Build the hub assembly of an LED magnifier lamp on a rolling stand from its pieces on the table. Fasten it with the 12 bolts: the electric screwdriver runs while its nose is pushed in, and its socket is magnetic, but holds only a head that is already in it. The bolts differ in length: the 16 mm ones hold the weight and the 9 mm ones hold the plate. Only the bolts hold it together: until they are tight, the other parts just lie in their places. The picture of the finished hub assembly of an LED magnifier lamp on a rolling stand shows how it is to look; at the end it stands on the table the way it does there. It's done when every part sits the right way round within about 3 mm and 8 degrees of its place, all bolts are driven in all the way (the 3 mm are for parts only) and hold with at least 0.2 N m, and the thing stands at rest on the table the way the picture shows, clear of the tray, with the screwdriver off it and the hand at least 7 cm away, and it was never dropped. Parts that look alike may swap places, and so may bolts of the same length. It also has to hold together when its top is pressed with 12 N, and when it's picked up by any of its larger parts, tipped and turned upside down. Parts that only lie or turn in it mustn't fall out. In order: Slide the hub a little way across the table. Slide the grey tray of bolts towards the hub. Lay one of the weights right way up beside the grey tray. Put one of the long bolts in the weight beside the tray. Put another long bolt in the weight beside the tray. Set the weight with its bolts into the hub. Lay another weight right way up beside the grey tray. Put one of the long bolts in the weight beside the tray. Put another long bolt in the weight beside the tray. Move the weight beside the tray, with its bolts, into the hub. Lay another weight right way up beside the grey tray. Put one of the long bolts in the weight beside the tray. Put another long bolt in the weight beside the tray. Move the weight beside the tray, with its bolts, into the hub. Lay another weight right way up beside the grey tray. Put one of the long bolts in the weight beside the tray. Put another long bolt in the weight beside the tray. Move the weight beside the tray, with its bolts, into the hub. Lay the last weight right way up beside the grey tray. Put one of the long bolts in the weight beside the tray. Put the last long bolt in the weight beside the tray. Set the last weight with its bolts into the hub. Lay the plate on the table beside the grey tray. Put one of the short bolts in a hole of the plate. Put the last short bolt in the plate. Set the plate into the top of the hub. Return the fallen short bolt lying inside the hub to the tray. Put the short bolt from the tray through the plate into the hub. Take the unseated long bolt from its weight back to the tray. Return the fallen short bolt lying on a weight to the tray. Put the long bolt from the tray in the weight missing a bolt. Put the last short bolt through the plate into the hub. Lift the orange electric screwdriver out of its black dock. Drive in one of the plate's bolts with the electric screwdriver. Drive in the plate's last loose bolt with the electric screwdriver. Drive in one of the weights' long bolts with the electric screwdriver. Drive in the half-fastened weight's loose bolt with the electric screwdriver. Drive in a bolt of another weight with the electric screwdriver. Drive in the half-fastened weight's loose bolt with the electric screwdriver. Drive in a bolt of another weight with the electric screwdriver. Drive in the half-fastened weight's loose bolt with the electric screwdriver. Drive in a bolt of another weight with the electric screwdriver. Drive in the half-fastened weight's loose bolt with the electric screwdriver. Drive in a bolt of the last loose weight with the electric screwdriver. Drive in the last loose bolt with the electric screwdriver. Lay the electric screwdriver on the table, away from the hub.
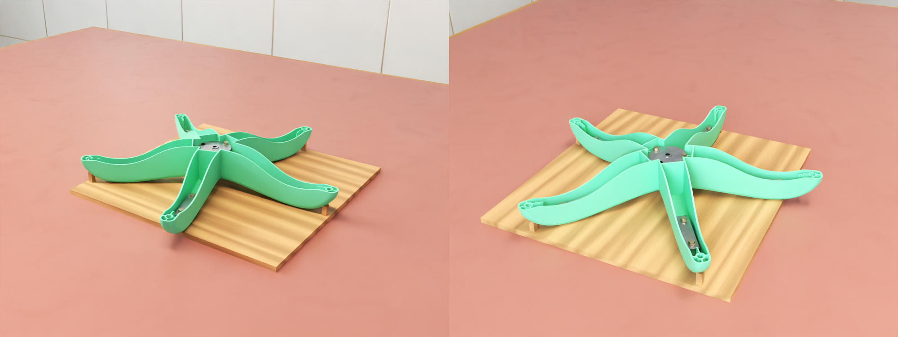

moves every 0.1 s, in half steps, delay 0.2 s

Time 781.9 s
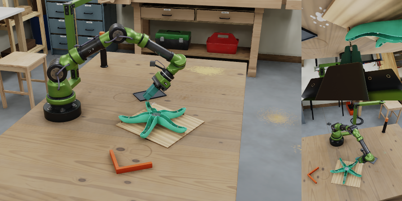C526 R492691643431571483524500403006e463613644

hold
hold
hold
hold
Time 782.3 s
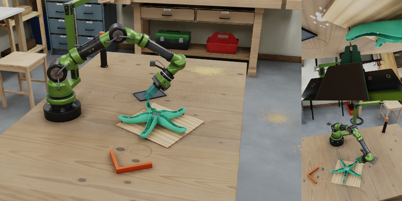C526 R492691643431571483524500403006e463613644

hold
hold
hold
hold
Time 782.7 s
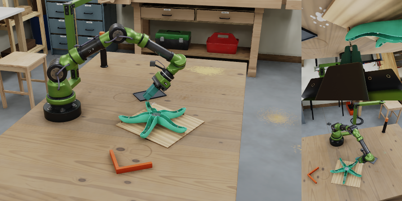C526 R492691643431571483524500403006e463613644

hold
hold
hold
hold
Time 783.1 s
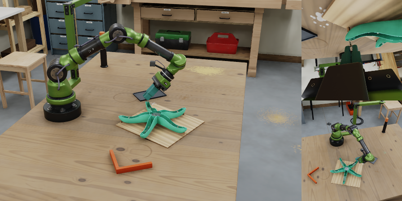C526 R492691643431571483524500403006e463613644

hold
hold
R499494502500496500500
R498478506499490502500
R498472513498482503500
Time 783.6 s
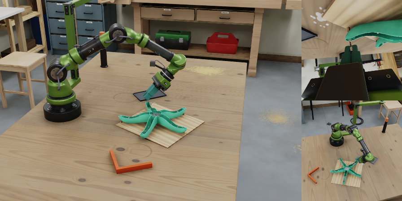C526 R492691643431571483525500403006e463613644

R497478519498472503500
R496484524498466506500
R497488527498464506500
R498490525497464505500
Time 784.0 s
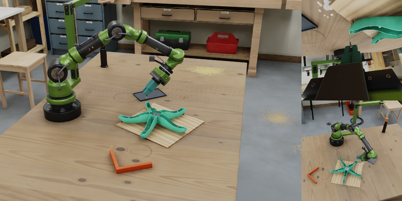C526 R491685647434568468543500410006e461611650

R498490525497464505500
R498494525497464505500
R498496525495464504500
R499496526495464504500
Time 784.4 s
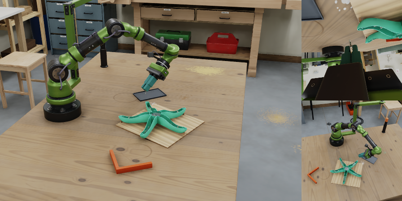C526 R491683652442566452564500423006e459611655

R501498527495464504500
R499500526495464504500
R499498526495464504500
R501498527496466502500
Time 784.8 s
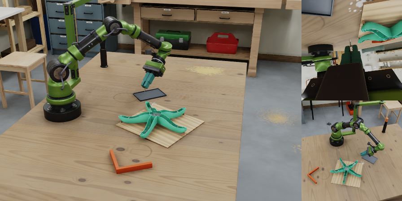C526 R490683658458561433584500446006e455610664

R500500529494466501500
R503502528494464501500
R503504528493464503500
R502508530494464501500
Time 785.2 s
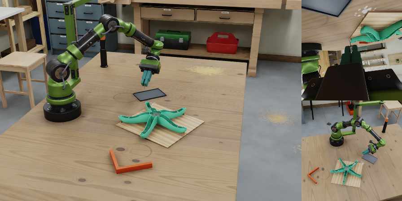C526 R490683664474558423595500468006e452609669

R502516530494464501500
R502522530494464501500
R502528530494464501500
R503532531496466499500
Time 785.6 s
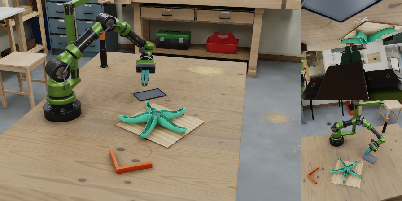C526 R491686671498554416600500498006e447609676

R502534530496468499500
R502534523496474499500
R502536516497484501500
R502532508498492499500
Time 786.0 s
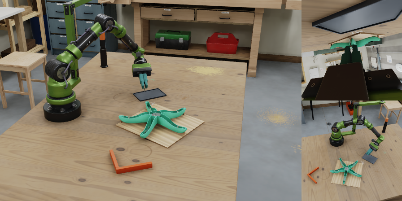C526 R491692677517551416598501520006e446611679

R501522503
R500512500
hold
hold
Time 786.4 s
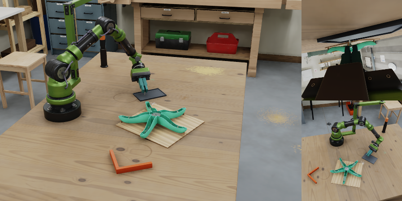C526 R492698678522550416597500526006e446615682

hold
Re472496524
R500500500500500500508
hold
hold
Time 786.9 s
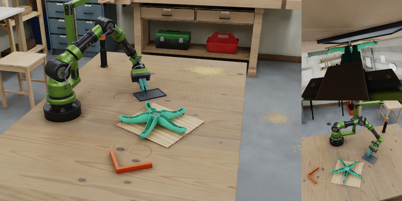C526 R492699678522550416597500526006e443615686

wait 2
R499500502
R498502503
R498502506
R498502506
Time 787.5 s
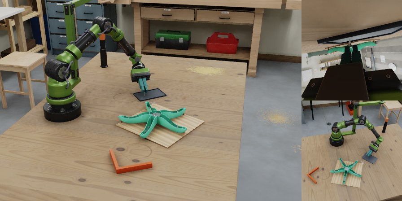C526 R492699679522550416597500526007e443615685

R498504506
R498504506
R498506506502500501508
R498506506
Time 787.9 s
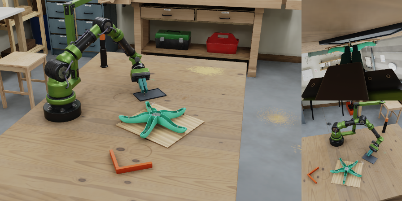C526 R491699680522549416597500525007e443615686

R498506506
R499506504
R498506503
R498508503
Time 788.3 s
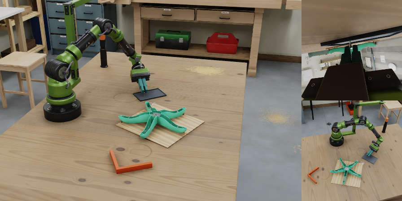C526 R491700681522550416597500525007e443616687

hold
R500506500
R500506500
R500506500
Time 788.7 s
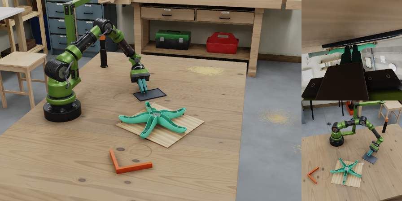C526 R491701682522550416597500525007e443617687

hold
hold
hold
hold
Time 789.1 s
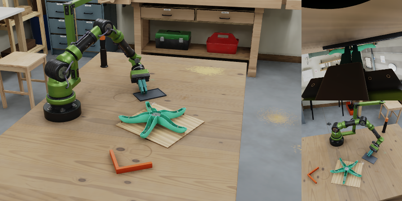C526 R491702682522550416597500525007e443618688

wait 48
R500500500500500500514
R500500500500500500504
hold
hold
hold
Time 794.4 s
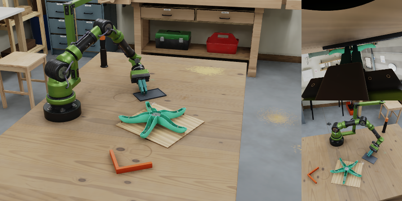C526 R491702682522550416597501525015e443618688

hold
R500500500
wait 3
R500498500
R500494500
R500492500
R500490500
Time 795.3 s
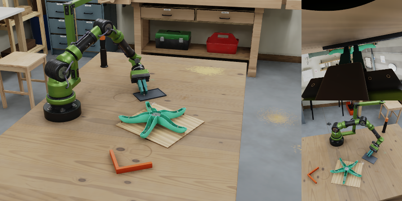C526 R491701682522550416597500525011e443617687

R500486500500500500521
R500482500
R500480500
R500478500
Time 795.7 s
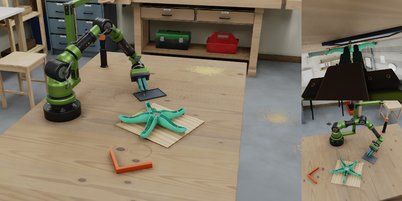C526 R491699682522550416597500526011e442615687

R500478500
R500480500
R500484500
R500488500
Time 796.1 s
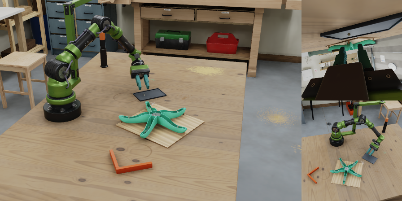C526 R491694682522550416597500525032e440612686

R500492500
hold
hold
hold
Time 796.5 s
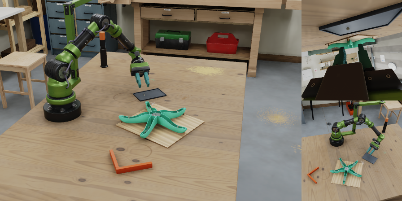C526 R491692682522550416597500526032e440611685

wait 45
R499500497500502500504
R501500488503508499500
R500500478506518499500
R499500468508526498500
R500500464510530499500
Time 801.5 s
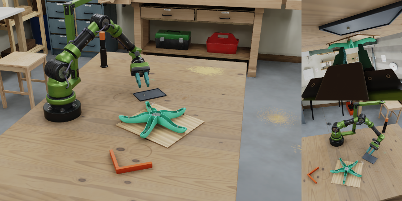C526 R491692680520551416597500523032e440611685

R501498462510534499500
R499498461511534498500
R499500461511534498500
R501500462509534497500
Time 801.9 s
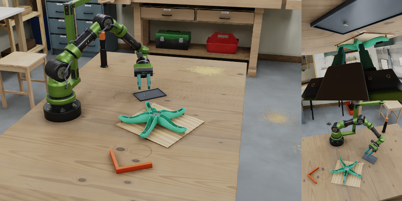C526 R491691673501556417600499501036e445610680

R501498462511534495500
R501498462511534495500
R501500462508534496500
R503500463508532496500
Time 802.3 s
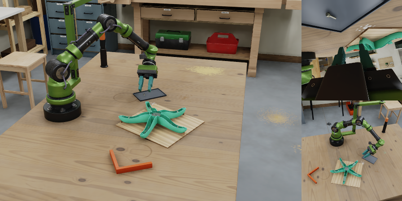C526 R491691663480564426596497471036e450608671

R503498463509532494500
R503498463509534494500
R503498463507534493500
R504498465507534490500
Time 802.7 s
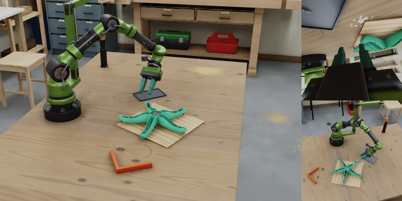C526 R492691655465570437585496448036e453607663

R504500465507534490500
R504500465507534493500
R504498465506532492500
R504498465504532491500
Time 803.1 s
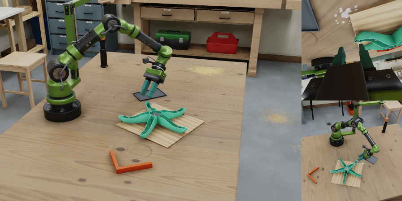C526 R492691648456575450571494429036e455606657

R504498465504534491500
R506498466504534491500
R509498465504532491500
R508498467504530491500
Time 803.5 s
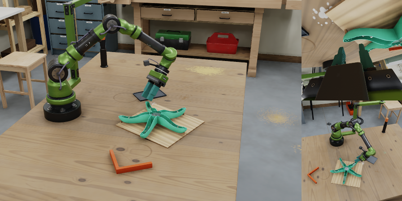C526 R493691640450580467547493412036e456604648

R505500474503526492500
R503500481502518494500
R502500489501510496500
hold
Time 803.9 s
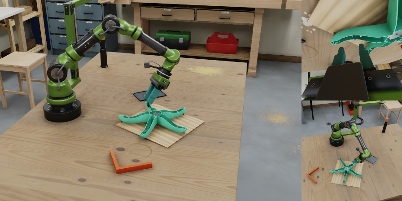C526 R495690633450584480527493404036e456603643

hold
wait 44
R500500500500500500494
R500504500
R500508500
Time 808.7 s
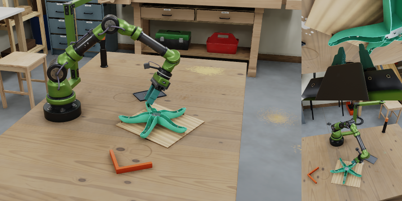C526 R495690632450585481524493403036e456603642

R500508500
R500508500500500500494
R500510500
R499510502500500500494
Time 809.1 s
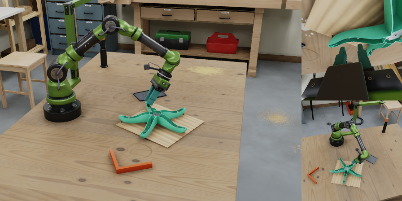C526 R495692632450585481524493403025e457603642

R499508502
R500508500500500500494
R501510498
R501508498500500500497
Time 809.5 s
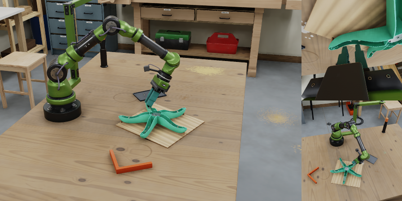C526 R495694633450585481524493403013e457604642

R500508500
R500508500
R500506500
R500506500
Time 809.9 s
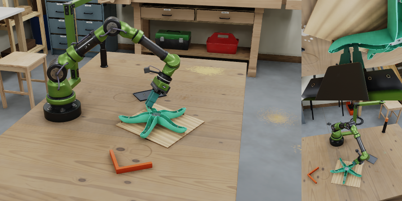C526 R495696632450585481524493403010e458605642

hold
R500504500
R500504500
hold
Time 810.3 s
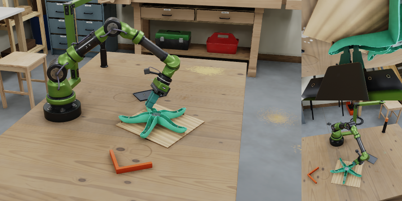C526 R495697632450585481524493403010e458606642

R500504500
hold
hold
hold
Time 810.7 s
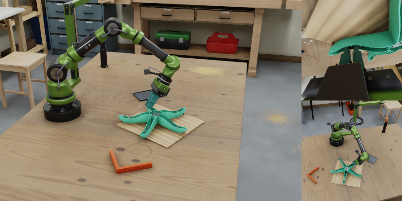C526 R495697632450585481524492403010e459606642

R500504500
R500504500500498500497
R500504500500498500497
R500504500500500500497
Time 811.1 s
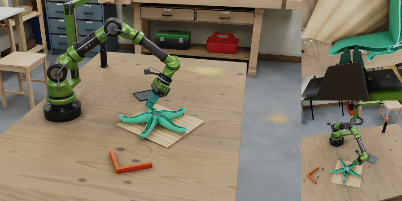C526 R495697632450585481524492403010e459606642

R500504500500500500497
R500504500501500498497
R499504502501500498497
hold
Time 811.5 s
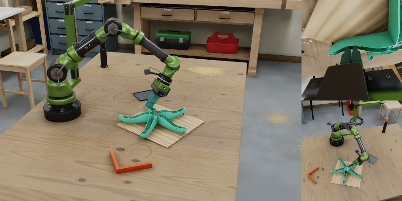C526 R495697632450585481524492403006e459606643

hold
R498504503502500501504
hold
hold
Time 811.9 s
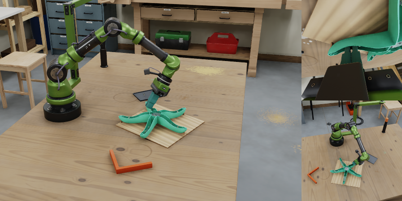C526 R495697632450585480524492403006e459606643

hold
R501504503500500500504
hold
R500506500501500498504
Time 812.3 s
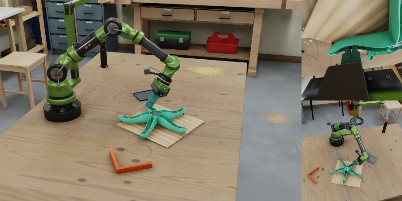C526 R495697632450584481524492403001e459606643

R500506500501500498490
R500500500500500500500
hold
hold
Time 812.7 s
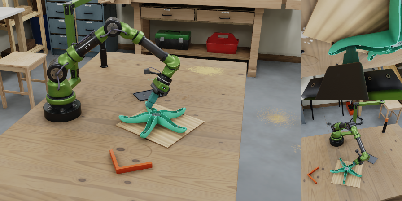C526 R495697632450584481524492403000e459606643

hold
hold
hold
hold
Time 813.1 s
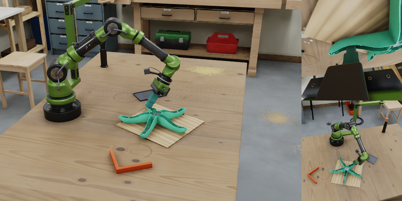C526 R495697632450584481524492403000e459606643

hold
hold
hold
hold
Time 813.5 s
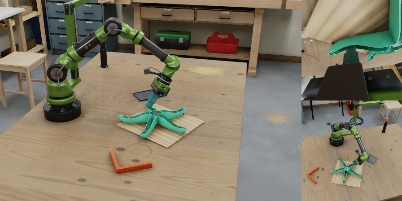C526 R495697632450584481524492403000e459606643

hold
hold
hold
hold
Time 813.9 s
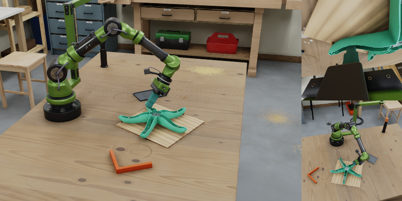C526 R495697632450584481524492403000e459606643

hold
hold
hold
hold
